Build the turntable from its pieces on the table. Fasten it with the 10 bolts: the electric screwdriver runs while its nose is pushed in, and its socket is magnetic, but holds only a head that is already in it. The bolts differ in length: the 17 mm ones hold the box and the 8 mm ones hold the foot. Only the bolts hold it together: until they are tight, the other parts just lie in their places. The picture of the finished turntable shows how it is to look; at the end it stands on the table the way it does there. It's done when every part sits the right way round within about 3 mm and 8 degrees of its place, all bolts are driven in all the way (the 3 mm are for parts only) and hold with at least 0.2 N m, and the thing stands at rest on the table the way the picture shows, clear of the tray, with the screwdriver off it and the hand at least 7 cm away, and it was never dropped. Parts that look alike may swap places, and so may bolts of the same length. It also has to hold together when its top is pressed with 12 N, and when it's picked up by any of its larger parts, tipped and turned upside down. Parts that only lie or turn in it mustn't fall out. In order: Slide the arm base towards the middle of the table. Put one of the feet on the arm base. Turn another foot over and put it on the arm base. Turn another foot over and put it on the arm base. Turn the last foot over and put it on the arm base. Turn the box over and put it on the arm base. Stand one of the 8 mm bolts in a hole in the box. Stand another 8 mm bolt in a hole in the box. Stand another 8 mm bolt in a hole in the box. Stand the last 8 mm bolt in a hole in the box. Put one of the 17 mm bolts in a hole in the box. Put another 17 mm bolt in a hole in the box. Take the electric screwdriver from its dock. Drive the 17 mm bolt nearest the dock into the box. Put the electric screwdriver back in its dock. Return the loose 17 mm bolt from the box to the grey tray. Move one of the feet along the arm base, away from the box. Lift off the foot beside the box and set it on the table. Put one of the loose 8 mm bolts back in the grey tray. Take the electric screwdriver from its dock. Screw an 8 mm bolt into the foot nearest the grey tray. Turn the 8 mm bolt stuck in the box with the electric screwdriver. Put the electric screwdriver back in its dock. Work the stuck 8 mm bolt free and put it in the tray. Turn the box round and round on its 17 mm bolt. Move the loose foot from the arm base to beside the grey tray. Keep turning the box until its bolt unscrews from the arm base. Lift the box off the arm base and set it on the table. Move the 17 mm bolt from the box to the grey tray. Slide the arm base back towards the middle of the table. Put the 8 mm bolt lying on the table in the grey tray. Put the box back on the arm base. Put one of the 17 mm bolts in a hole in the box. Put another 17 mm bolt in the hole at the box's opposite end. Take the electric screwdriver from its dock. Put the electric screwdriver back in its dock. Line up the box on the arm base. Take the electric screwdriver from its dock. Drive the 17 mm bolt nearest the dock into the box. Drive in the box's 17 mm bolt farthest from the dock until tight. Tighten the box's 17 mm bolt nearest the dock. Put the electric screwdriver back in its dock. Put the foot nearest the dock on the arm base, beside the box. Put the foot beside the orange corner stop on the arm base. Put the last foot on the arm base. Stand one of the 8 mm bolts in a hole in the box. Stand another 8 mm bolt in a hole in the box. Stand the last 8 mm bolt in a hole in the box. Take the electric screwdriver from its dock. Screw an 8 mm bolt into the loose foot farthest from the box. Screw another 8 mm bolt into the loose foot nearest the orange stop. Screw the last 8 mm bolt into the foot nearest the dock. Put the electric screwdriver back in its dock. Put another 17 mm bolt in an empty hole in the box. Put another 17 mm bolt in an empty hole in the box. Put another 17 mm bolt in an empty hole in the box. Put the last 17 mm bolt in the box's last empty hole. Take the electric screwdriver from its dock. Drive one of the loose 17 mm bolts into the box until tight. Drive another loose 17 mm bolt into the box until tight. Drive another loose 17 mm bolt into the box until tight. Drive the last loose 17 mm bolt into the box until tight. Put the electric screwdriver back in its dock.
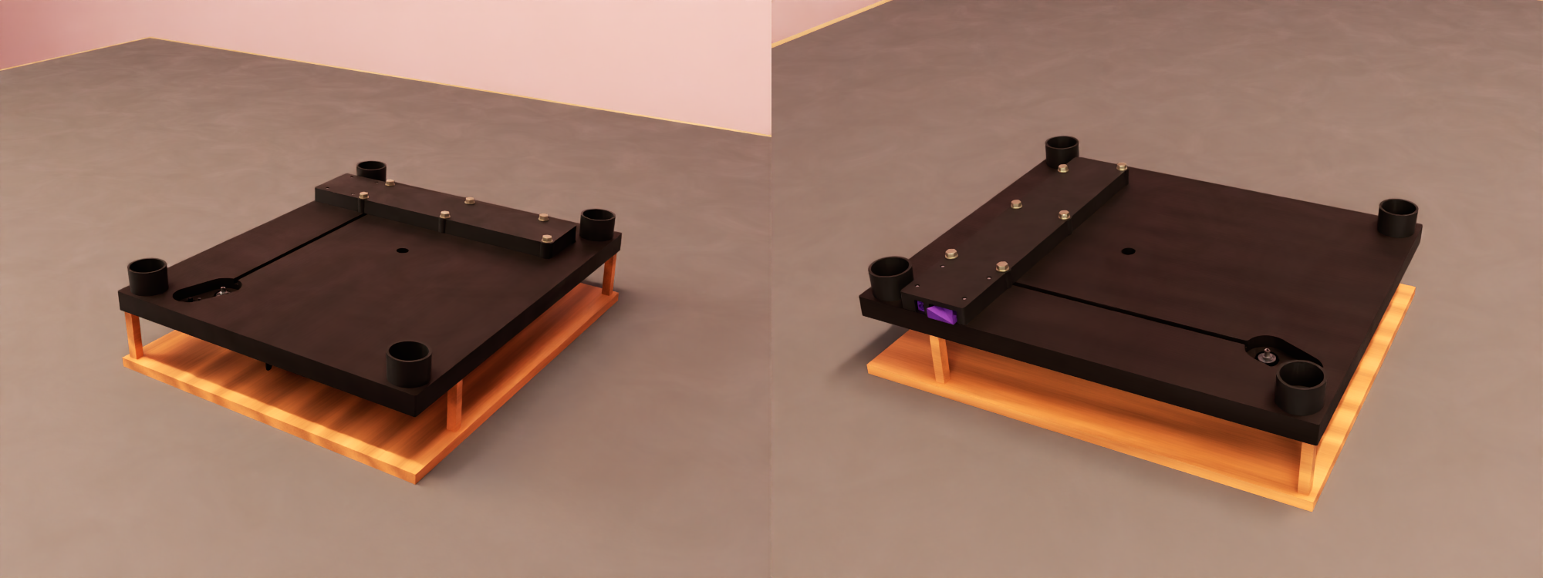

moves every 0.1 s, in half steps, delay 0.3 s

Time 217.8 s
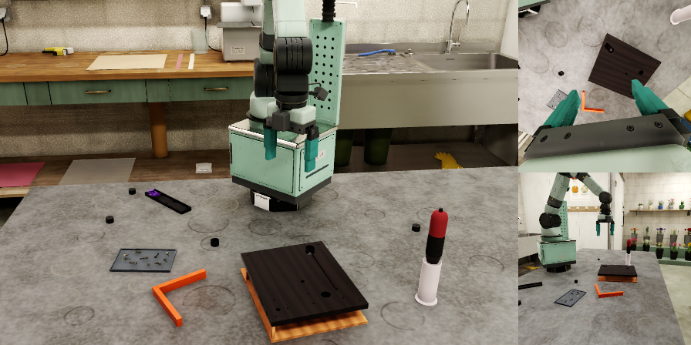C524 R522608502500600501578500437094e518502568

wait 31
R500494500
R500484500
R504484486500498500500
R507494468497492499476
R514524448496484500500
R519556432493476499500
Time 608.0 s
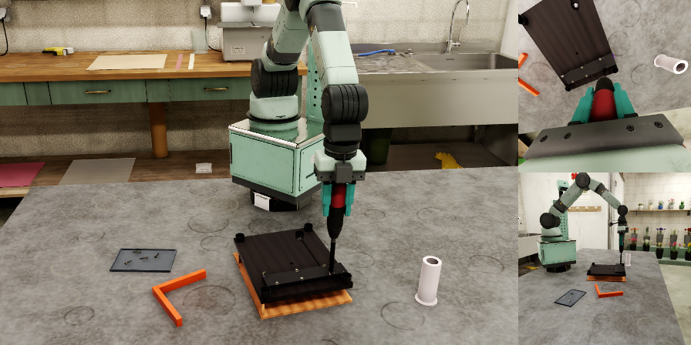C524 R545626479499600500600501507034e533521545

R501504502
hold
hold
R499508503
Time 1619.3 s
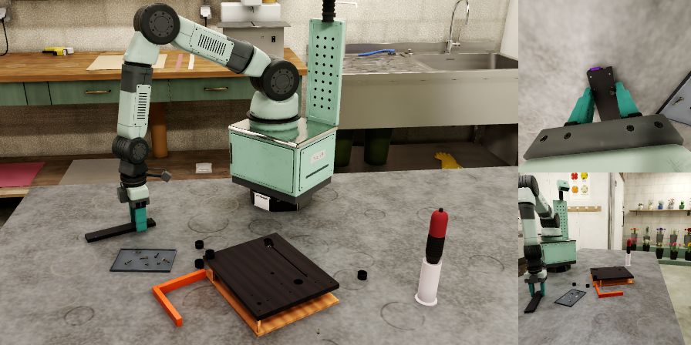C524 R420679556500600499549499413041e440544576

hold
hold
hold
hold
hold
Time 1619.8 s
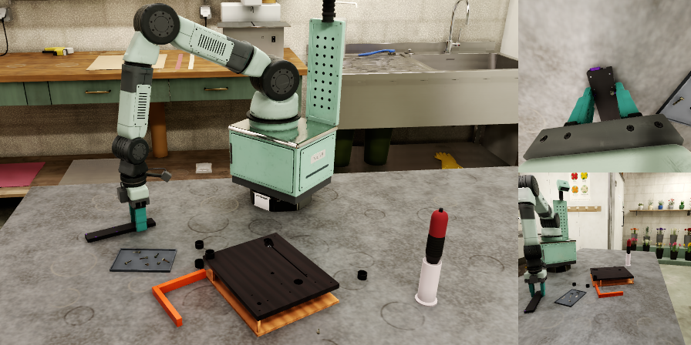C524 R420679556500600500549499413041e440544576

hold
hold
hold
hold
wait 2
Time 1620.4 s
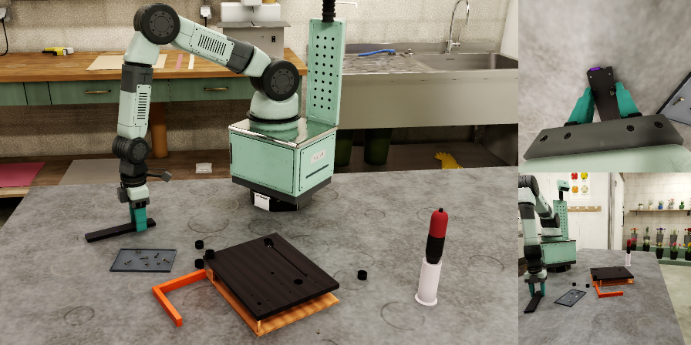C524 R420679556500600500549500413041e440544575

hold
hold
hold
hold
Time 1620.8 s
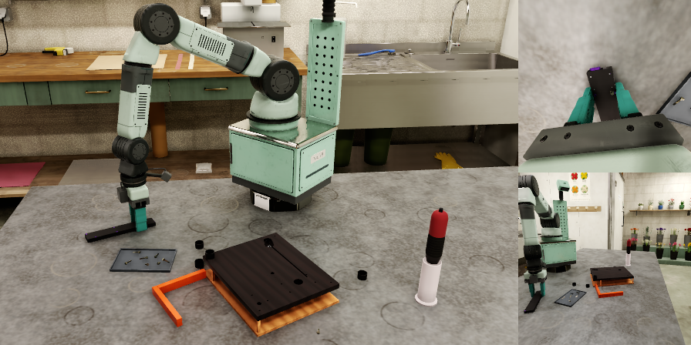C524 R420679556500600500549500413041e440544575

hold
hold
hold
hold
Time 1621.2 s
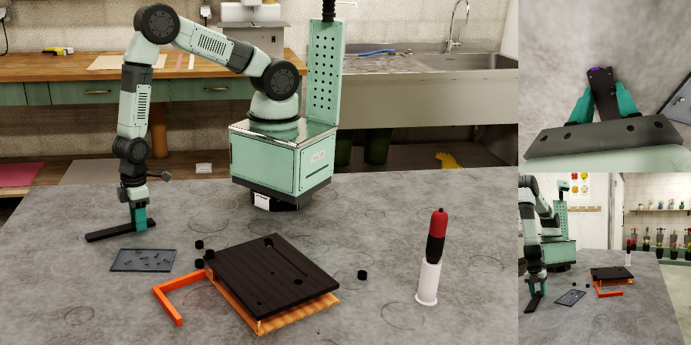C524 R420679556500600500549499413041e440544576

hold
hold
hold
hold
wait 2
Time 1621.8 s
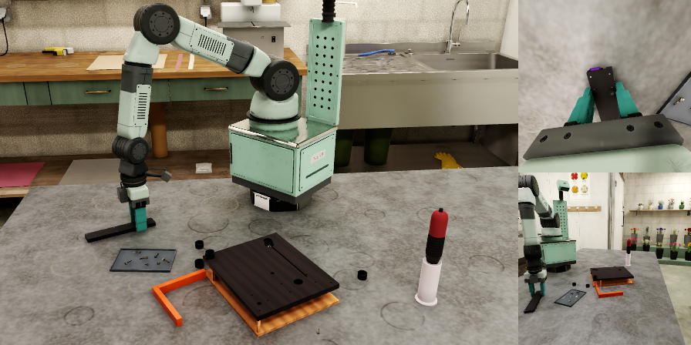C524 R420679556500600500549500413041e440544576

hold
R504518503
hold
hold
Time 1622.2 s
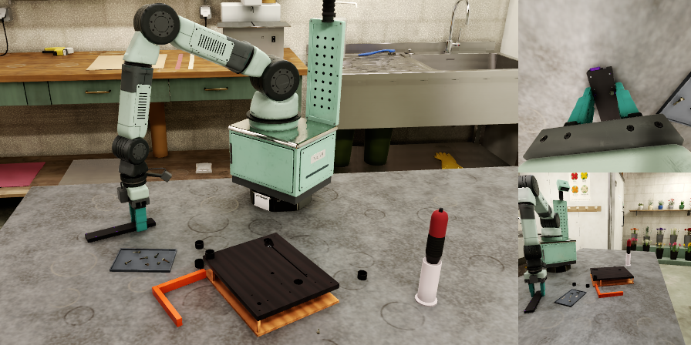C524 R421679556500600500549500413041e440544575

hold
hold
hold
hold
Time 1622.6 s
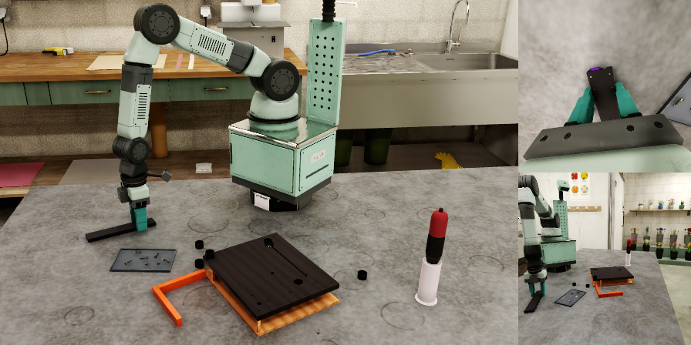C524 R421679556500600500549500413041e440544576

hold
hold
R504520503
hold
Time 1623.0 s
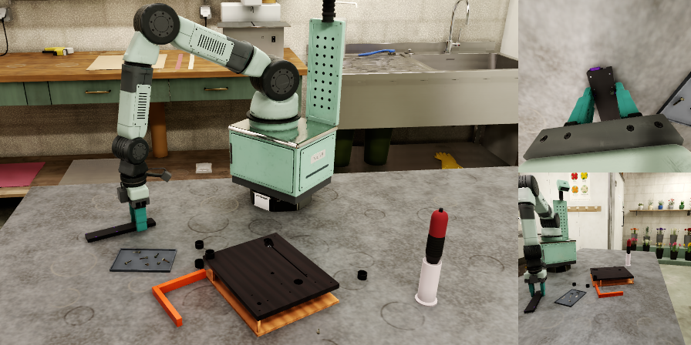C524 R421679556501600500549499413041e440544576

R504522503
hold
hold
hold
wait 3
